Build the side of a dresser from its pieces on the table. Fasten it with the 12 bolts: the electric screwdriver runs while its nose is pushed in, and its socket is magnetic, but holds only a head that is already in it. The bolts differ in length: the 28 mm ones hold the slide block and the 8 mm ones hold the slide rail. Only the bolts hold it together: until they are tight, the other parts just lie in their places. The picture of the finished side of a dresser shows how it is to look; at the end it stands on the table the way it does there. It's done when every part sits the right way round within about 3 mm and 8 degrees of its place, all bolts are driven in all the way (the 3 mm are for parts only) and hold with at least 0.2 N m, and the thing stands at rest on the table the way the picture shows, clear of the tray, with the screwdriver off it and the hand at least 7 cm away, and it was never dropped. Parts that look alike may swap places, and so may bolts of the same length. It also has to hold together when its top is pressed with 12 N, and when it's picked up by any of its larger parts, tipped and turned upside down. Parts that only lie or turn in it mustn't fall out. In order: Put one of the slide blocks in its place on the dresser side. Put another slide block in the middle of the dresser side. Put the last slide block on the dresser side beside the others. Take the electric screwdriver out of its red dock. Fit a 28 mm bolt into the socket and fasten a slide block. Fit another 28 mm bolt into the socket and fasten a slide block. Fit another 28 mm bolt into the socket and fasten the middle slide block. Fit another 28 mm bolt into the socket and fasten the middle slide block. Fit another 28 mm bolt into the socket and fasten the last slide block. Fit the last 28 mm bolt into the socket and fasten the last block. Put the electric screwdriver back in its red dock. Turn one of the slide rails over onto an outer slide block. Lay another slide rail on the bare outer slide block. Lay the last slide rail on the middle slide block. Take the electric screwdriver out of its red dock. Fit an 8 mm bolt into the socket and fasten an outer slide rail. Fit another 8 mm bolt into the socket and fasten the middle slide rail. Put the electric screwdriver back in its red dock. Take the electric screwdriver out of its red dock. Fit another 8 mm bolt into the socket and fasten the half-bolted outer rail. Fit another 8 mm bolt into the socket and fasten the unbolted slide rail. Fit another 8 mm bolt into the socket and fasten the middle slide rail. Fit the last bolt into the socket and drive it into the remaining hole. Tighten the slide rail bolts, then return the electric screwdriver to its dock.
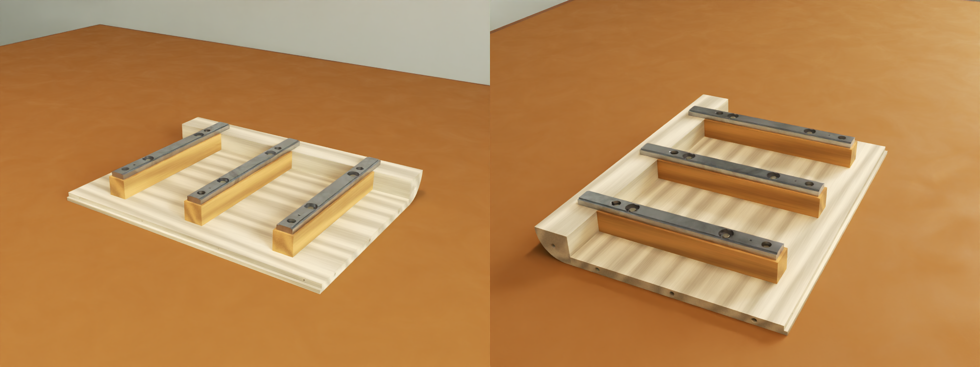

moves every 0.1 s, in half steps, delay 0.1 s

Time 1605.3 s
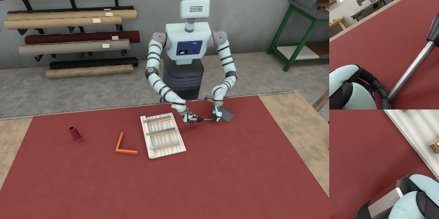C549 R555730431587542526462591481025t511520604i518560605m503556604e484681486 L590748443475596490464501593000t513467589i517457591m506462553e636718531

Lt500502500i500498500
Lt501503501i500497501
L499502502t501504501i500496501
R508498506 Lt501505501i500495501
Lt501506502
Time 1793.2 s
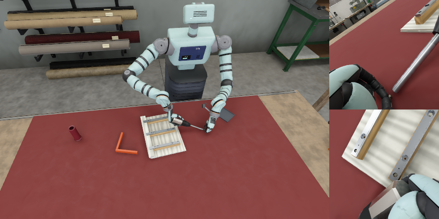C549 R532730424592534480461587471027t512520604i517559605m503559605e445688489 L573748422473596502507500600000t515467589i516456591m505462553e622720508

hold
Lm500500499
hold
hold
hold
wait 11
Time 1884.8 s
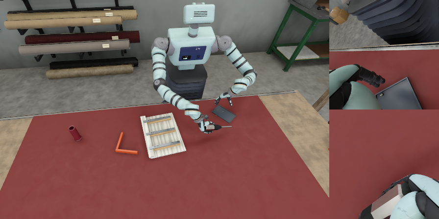C549 R579723410592533522478588458026t505521603i518559605m503559605e497691471 L610731468519597484589476461081t513510603i518414605m503410605e662704518

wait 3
Rt506520494
hold
Rt506520495
hold
hold
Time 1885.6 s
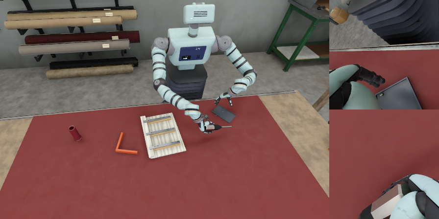C549 R579723410592533522478588458026t506521603i518559605m503559605e497691471 L610731468519597484589476461081t513510603i518414605m503410605e662704518

hold
L499496502500498500500
L497498503500494500500
L496498505498488499500
L494498504498480499500
L491498505500474500500e495514506
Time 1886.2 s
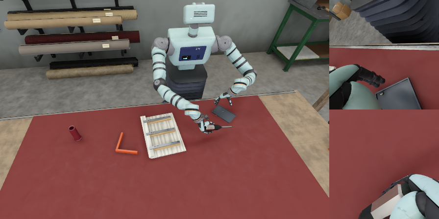C549 R579723410592533522478588458026t506521604i518559605m503559605e497691471 L610731468520597485591476467081t513510603i518414605m503410605e662704519

L490498507500468500500
L490500508500466500500
L490498507500466500500
L490498507500466500500
L490498507500466500500
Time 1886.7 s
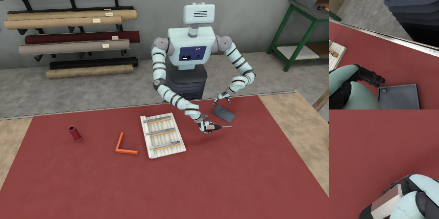C549 R579723410592533522478588458026t506521604i518559605m503559605e497691470 L607732469524597492597476497081t513510603i518414605m503410605e663707521

L490498507500466500500e497512507
L490498507500466500500
L492500507500466500500
L493498506500466500500
L491498505500466500500
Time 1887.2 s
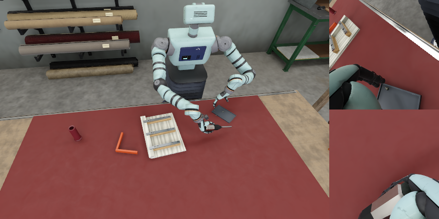C549 R579723410592533522478588458026t506521604i518559605m503559605e497691470 L605732471525597500593476528081t513510603i518414605m503410605e663708524

L490498507498466499500
Rt505520494 L490500507498466499500e494510504
L490500507500466500500
L490500507500466500500
L490500507500466500500
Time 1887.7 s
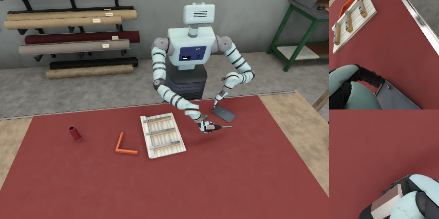C549 R579723410592533522478588458026t506521604i518559605m503559605e497691470 L603733472524597508578475557081t513510603i518414605m503410605e663709525

L491500505500468500500
L493504506500472500500
L494510504500480500500
L497514503500488500500e488518508
L497516503
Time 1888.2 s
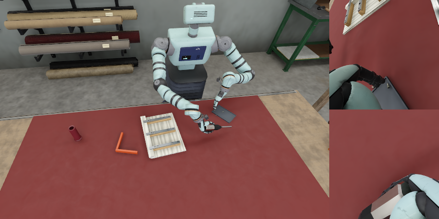C549 R579723410592533522478588458026t506521604i518559605m503559605e497691470 L601735473521597514562475575081t513510603i518414605m503410605e663710525

L497512503
L498508504
hold
L499498502
hold
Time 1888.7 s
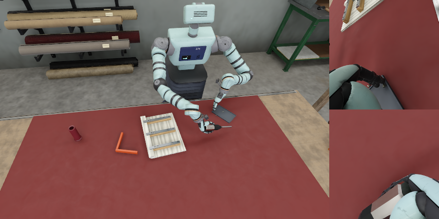C549 R579723410592533522478588458026t506521604i518559605m503560605e497691470 L601739473521597515561475575081t513510603i518414605m503410605e661713527

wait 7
Ri500482494
hold
hold
Ri498483495
Rt506520494
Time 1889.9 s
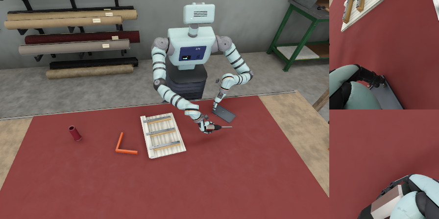C549 R579723410592533522478588458025t505521603i520558605m503560605e497691470 L601738473521597515561475575081t513510603i518414605m503410605e661713527

hold
hold
Rt507519494
hold
hold
hold
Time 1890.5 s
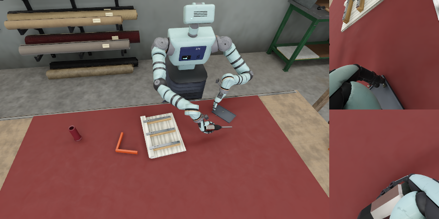C549 R579723410592533522478588458026t506521603i520559605m503560605e497691470 L601738473521597515561475575081t513510603i518414605m503410605e661713527

hold
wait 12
Ri497482494
hold
hold
hold
